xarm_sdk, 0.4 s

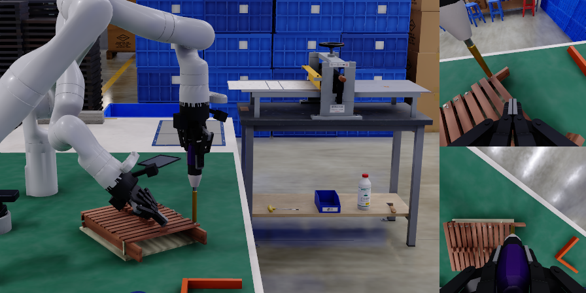R 555 -89 227, 0 0 -100, 57 -82 0, 34. L 464 -139 86, 71 0 -70, -9 -99 -9, 0. Camera 585 -1731 669, 2 97 -24, 100 -2 0
right.set_servo_cartesian([554.6, -88.6, 227.1, 179.9, -0.3, 34.9])
right.set_gripper_position(335)
left.set_servo_cartesian([463.5, -138.7, 86.4, -172.9, -45.1, -10.1])
left.set_gripper_position(0)

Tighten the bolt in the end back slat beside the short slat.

right.set_servo_cartesian([556.3, -90.9, 227.1, 180.3, 0.1, 34.9])
right.set_gripper_position(237)
left.set_servo_cartesian([463.4, -138.4, 81.6, -172.7, -44.8, -10.3])
left.set_gripper_position(2)
